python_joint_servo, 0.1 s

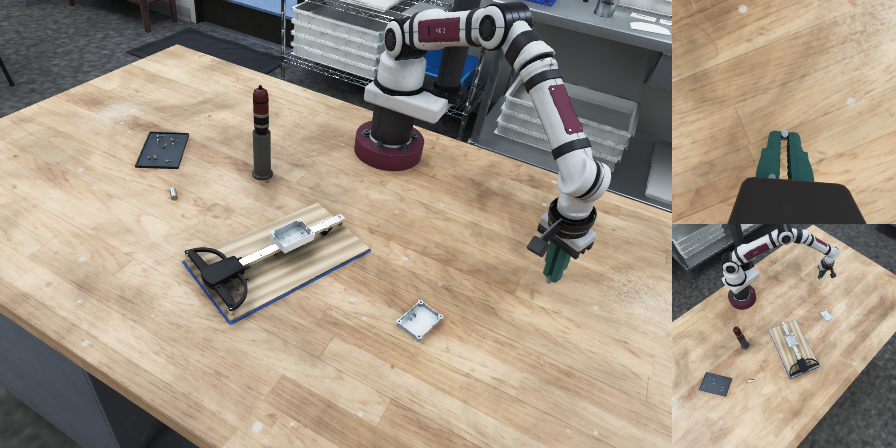R joints -54 60 64 -2 70 -128, 252 450 807, -24 11 -97, 46 89 -1, 6. Camera 1030 378 1448, -68 -33 -66, -50 86 8
arm.servo_j([-0.938, 1.047, 1.121, -0.034, 1.226, -2.228])
arm.gripper.move(0.006)

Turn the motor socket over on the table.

arm.servo_j([-0.776, 1.192, 0.991, 0.227, 1.484, -2.601])
arm.gripper.move(0.005)
